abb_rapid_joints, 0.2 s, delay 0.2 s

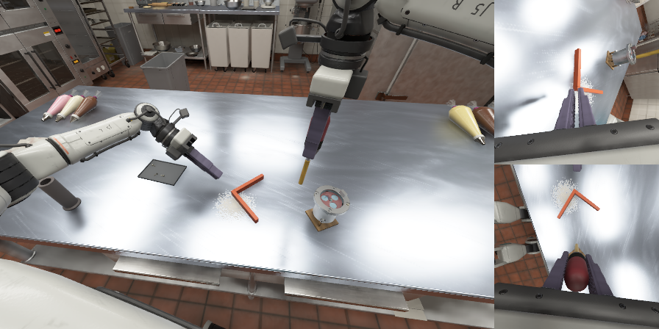R joints 107 9 -88 72 -75 99 -16, 492 -11 258, 0 0 -100, 98 -17 0, 36. L joints 56 57 -62 75 -58 75 -10, 502 243 70, 0 -75 -66, -26 -64 72, 7. Torso joints 307. Base. Head 18 45. Camera 147 25 519, 67 22 -71, 31 -95 0
T_ROB_R: MoveAbsJ [107.2,8.9,-88.5,71.8,-75.2,99.0,-15.7], vmax, fine, tool0;
T_ROB_R: g_MoveTo 35.6;
T_ROB_L: MoveAbsJ [56.5,56.9,-62.5,74.7,-57.8,75.4,-9.9], vmax, fine, tool0;
T_ROB_L: g_MoveTo 7.4;
Set_torso [307.2];
Set_base [0.0,0.0,0.0];
Set_head [18.0,45.0];

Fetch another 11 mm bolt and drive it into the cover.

T_ROB_R: MoveAbsJ [107.3,8.9,-88.4,71.8,-75.2,99.1,-15.8], vmax, fine, tool0;
T_ROB_R: g_MoveTo 25.7;
T_ROB_L: MoveAbsJ [63.5,59.8,-67.4,70.7,-65.6,81.0,15.1], vmax, fine, tool0;
T_ROB_L: g_MoveTo 8.7;
